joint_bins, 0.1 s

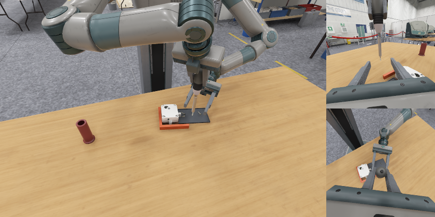R joints 77 26 -73 88 -73 93 108, 570 -40 261, -36 35 -86, 70 71 0, 32. L joints 42 39 -94 115 -52 -38 -75, 547 -17 104, 70 -70 -15, -69 -71 9, 76. Torso joints 753. Base. Camera 994 -313 589, -69 23 -69, 32 95 0

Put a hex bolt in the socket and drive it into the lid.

128 128 128 128 128 128 128 45 127 130 133 130 139 135 142 223 128 128 128 128
